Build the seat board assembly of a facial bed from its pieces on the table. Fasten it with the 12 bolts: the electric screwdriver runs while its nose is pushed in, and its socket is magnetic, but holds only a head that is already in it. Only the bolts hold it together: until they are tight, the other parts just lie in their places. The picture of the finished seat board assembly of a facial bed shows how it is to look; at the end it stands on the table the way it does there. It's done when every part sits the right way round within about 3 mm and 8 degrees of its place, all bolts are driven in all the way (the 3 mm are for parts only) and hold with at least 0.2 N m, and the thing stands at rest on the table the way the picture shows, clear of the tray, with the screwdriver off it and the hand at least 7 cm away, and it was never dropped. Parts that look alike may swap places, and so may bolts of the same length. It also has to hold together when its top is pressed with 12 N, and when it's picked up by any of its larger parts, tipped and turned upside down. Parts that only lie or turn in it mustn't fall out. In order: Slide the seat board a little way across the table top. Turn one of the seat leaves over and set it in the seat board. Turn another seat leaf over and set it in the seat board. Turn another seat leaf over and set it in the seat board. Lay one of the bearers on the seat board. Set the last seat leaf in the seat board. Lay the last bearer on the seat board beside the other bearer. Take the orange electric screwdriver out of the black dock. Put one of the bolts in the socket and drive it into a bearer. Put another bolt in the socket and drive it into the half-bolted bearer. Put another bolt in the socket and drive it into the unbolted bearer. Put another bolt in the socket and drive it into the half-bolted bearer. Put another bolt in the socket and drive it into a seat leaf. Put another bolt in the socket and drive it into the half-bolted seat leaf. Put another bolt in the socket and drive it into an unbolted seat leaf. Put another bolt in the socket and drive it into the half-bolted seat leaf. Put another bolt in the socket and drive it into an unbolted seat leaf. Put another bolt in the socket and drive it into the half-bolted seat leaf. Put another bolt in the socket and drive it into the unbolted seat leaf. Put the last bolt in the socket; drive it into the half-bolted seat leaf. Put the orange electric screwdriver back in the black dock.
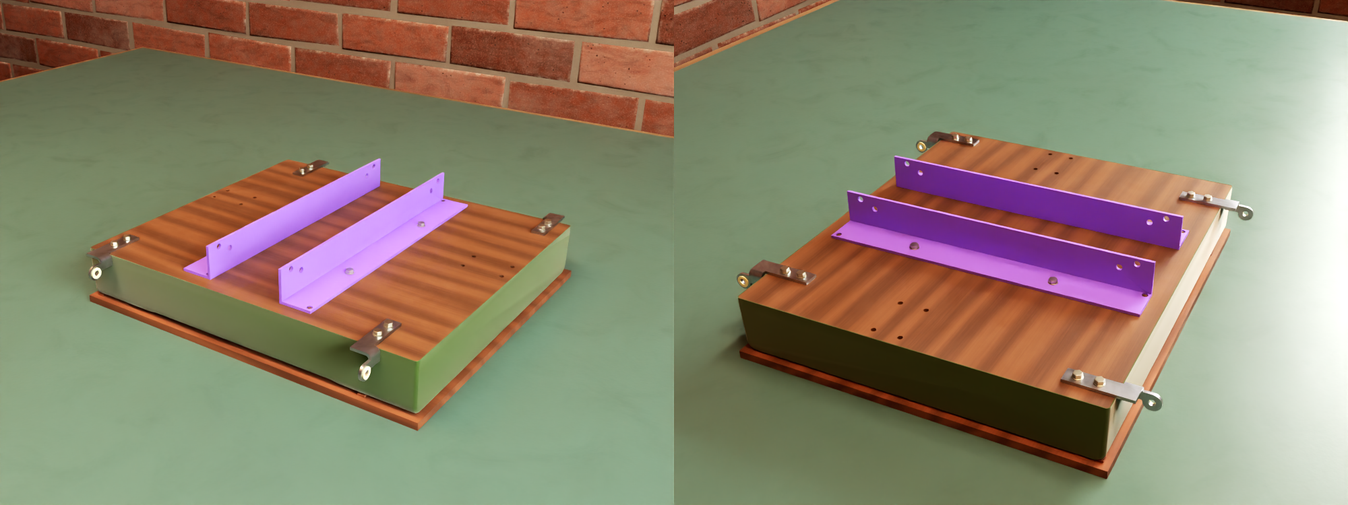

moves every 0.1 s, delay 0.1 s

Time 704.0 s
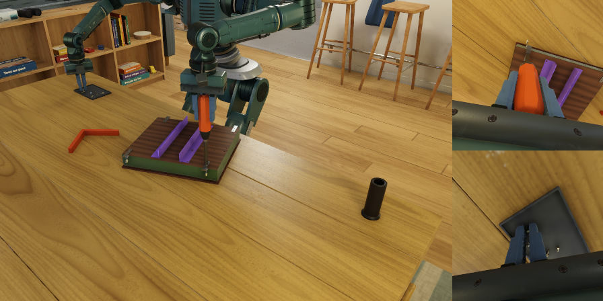C532 R344665644500600501588500548007e376579704 L488617477500600498402500521030e550555517

R500501500500500500497
L500505500
hold
hold
hold
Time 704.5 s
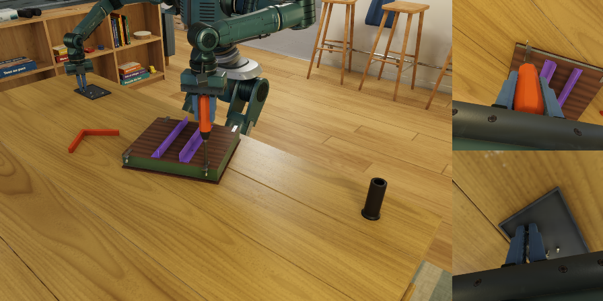C532 R344665644500600501588500548006e376579704 L488617477500600498402500521030e551555517

hold
hold
hold
L500505500
hold
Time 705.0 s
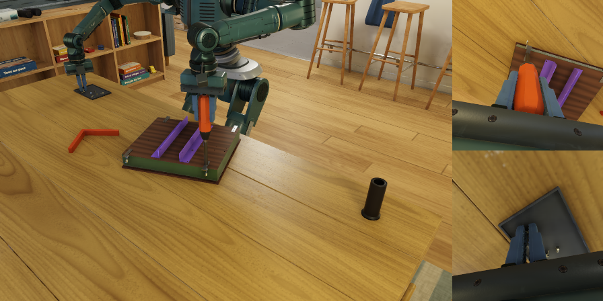C532 R344665644500600501588500548006e376579704 L488617477500600498402500521030e550555517

R500500500
R499500502
R498500504
R498500504
R498500503500500500505
